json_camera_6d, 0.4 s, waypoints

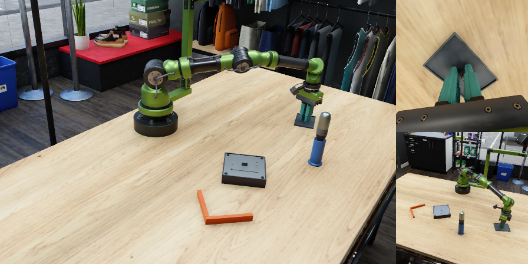R 442 -60 1654, -5 88 47, -62 -40 68, 13. Camera 732, 5 -88 -48
{"arm": {"position": [0.442, -0.060, 1.654], "rotation": [-0.785, 0.261, -0.561, -0.617, -0.399, 0.678], "gripper": 0.013}}

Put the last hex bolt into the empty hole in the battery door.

{"arm": {"position": [0.442, -0.056, 1.656], "rotation": [-0.785, 0.261, -0.562, -0.617, -0.399, 0.678], "gripper": 0.013}}
